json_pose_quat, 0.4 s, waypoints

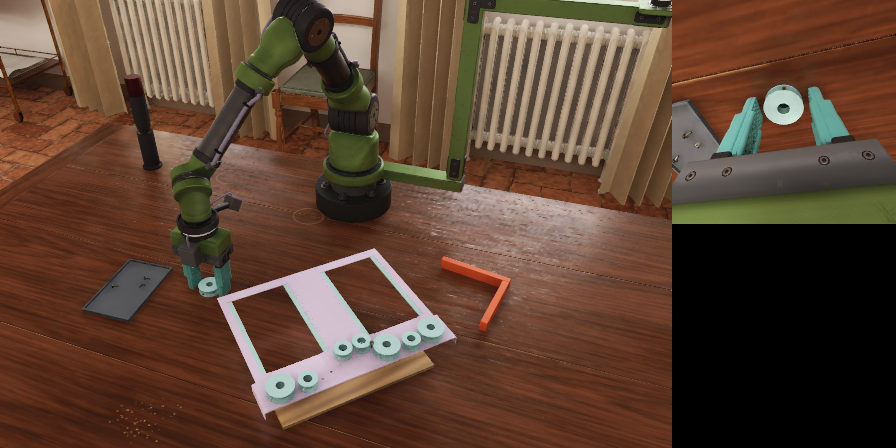R 371 -151 775, 0 -1 -100, 2 100 -1, 53. Camera 1028 359 1478, -76 -30 -58, -35 93 -1
{"arm": {"position": [0.371, -0.151, 0.775], "rotation": [0.001, -0.011, -1.000, 0.005], "gripper": 0.053}}

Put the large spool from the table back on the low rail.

{"arm": {"gripper": 0.047}}
